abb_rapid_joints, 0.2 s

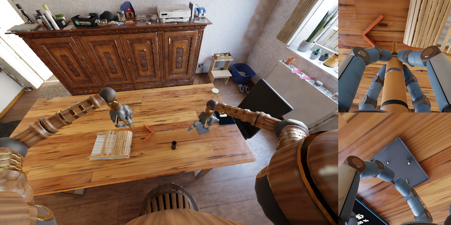R joints 65 64 -113 89 62 -70 23, 621 -398 74, 0 -1 -100, 98 21 0, 9, tips 0 -14 163, 146 0 158, 0 14 163, -145 0 159. L joints 56 68 -97 111 68 -87 12, 621 222 265, 2 -8 -100, -73 68 -7, 23, tips 0 21 178, 21 0 178, 0 -22 178, -22 0 178. Torso joints 513. Base. Camera 112 -11 990, 61 -9 -79, -14 -99 0
T_ROB_R: MoveAbsJ [64.5,64.3,-112.5,89.1,62.4,-69.5,23.1], vmax, fine, tool0;
T_ROB_R: g_MoveTo 9.1;
T_ROB_R: Set_thumb [0.0,-14.3,162.7];
T_ROB_R: Set_index [145.7,0.0,157.5];
T_ROB_R: Set_middle [0.3,14.4,162.9];
T_ROB_R: Set_ring [-144.6,-0.1,158.9];
T_ROB_L: MoveAbsJ [56.5,67.9,-97.4,110.6,68.0,-86.6,12.1], vmax, fine, tool0;
T_ROB_L: g_MoveTo 23.1;
T_ROB_L: Set_thumb [0.0,20.7,178.1];
T_ROB_L: Set_index [20.7,-0.1,178.2];
T_ROB_L: Set_middle [-0.3,-22.0,178.4];
T_ROB_L: Set_ring [-22.3,0.1,178.2];
Set_torso [513.1];
Set_base [0.0,0.0,0.0];

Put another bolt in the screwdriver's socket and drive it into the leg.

T_ROB_R: MoveAbsJ [64.2,63.1,-113.1,84.0,62.9,-66.9,21.3], vmax, fine, tool0;
T_ROB_R: g_MoveTo 9.4;
T_ROB_R: Set_thumb [0.0,-14.4,162.9];
T_ROB_R: Set_index [145.9,0.0,157.4];
T_ROB_R: Set_middle [0.3,14.8,163.3];
T_ROB_R: Set_ring [-146.5,-0.2,157.6];
T_ROB_L: MoveAbsJ [58.0,68.6,-99.2,106.7,67.2,-84.8,4.6], vmax, fine, tool0;
T_ROB_L: g_MoveTo 8.5;
T_ROB_L: Set_thumb [-2.0,-0.3,165.2];
T_ROB_L: Set_index [-7.4,-1.2,161.0];
T_ROB_L: Set_middle [0.5,8.9,158.5];
T_ROB_L: Set_ring [8.8,1.8,158.2];
